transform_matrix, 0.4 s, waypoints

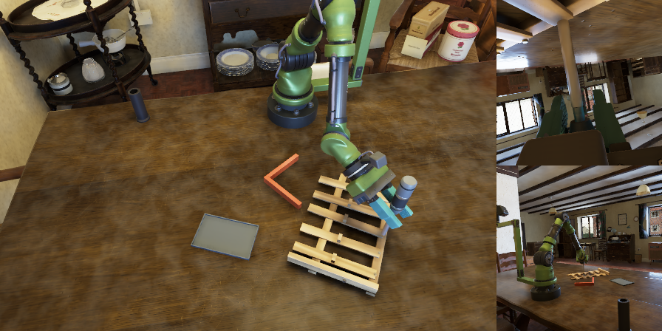R 516 119 864, 75 49 -44, -54 84 1, 32. Camera 884 -242 1508, -66 6 -74, 14 99 -4
matrix: -0.369 -0.544 0.754 0.516 -0.232 0.839 0.492 0.119 -0.900 0.007 -0.436 0.864; gripper: 0.032

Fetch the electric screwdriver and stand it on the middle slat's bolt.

matrix: -0.363 -0.544 0.756 0.516 -0.240 0.839 0.489 0.119 -0.900 -0.004 -0.435 0.867; gripper: 0.029
